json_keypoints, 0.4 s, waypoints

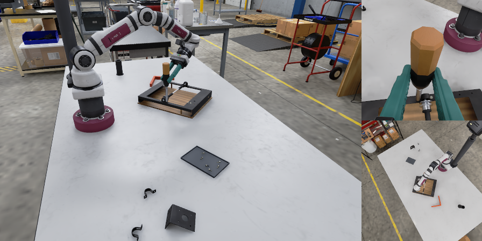R 337 7 165, -70 -45 -55, -54 84 -1, 30. Camera 53 -998 575, 29 81 -52, 94 -33 1
{"arm": {"points": [421.3, 60.6, 231.5, 350.6, -14.6, 165.3, 323.6, 27.8, 165.1]}}

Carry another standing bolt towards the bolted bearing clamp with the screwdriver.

{"arm": {"points": [422.3, 59.6, 231.5, 343.4, -2.6, 165.0, 332.7, 14.3, 165.0]}}
